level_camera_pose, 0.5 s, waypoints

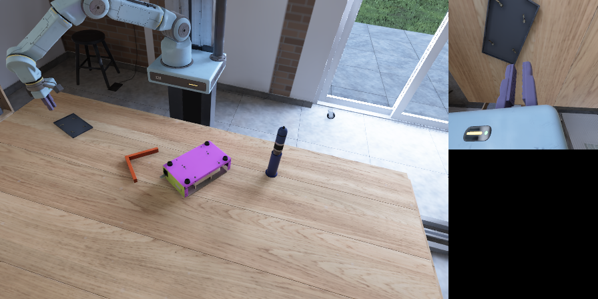R -642 701 937, 19 98 -1, -3 0 -100, 11. Base. Camera 825, 5 69 73, 100 -7 0
R340675484519598499497500400011 B500500500

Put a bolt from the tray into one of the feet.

R336692490494600499523500403011
